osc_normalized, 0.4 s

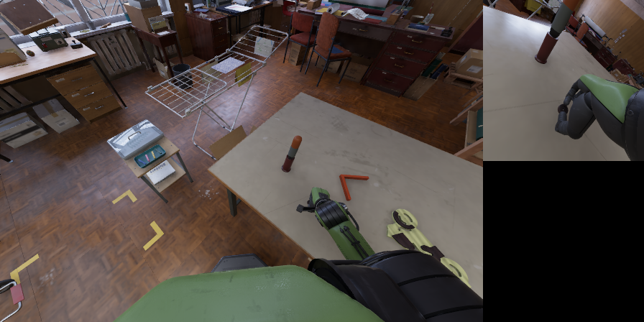R 356 -322 804, 3 -4 -100, 90 -44 5, 8, tips 18 31 107, 18 63 108, 6 45 64, -10 43 57. Base. Head -5 54. Camera 123 -7 1467, 59 -5 -81, -9 -100 0

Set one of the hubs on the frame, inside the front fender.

[-0.091, -0.100, 0.000, 0.004, -0.001, -0.070, 1.00, 0.000, 0.000, 0.000, 0.000, 0.000, 0.000, 0.000, 0.000, 0.000, 0.000, 0.000, 0.000, 0.000, 0.000, -0.351, 0.000, 0.000]
